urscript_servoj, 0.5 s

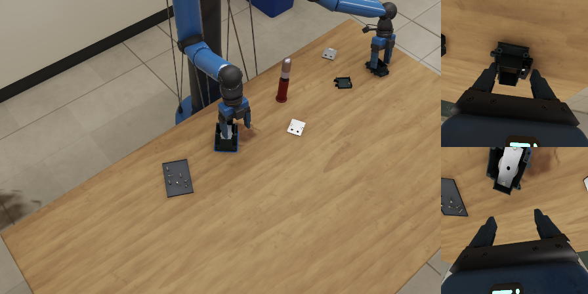R joints 12 -3 116 0 -102 -2, 444 -291 157, 20 -4 -98, 17 98 0, 80. L joints 43 21 62 21 -76 -54, 496 500 33, 32 -18 -93, 14 98 -14, 71. Torso joints 742. Base. Camera 1140 -924 1359, -45 37 -81, 63 77 -1
servoj([0.2054, -0.0475, 2.0316, 0.0064, -1.7794, -0.0290]) # right
rq_move(37) # right
servoj([0.7538, 0.3609, 1.0755, 0.3650, -1.3329, -0.9413]) # left
rq_move(62) # left
set_torso([0.742])
set_base([0.000, 0.000, 0.0000])

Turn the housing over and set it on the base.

servoj([0.7501, 0.3663, 1.0587, 0.3654, -1.3205, -0.9422]) # left
rq_move(171) # left
set_base([0.000, 0.000, 0.0001])
